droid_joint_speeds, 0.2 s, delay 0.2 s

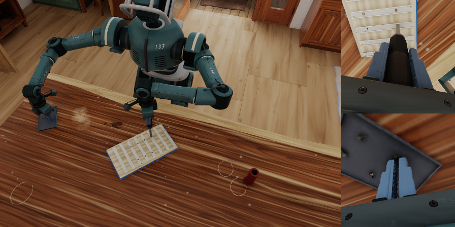R joints 57 69 -63 84 -101 85 -156, 456 -466 23, 0 0 -100, 19 98 0, 5. L joints 96 34 -87 113 -83 94 20, 389 93 166, 0 -1 -100, -86 -50 0, 28. Torso joints 308. Base. Camera 978 407 1072, -57 -20 -80, -32 95 -1

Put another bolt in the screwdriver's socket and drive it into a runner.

[-0.01, -0.01, 0.00, 0.00, 0.00, -0.01, 0.00, 0.93, 0.00, 0.00, 0.00, 0.00, 0.00, 0.00, 0.00, 1.00, 0.000, 0.000, 0.000, 0.00]
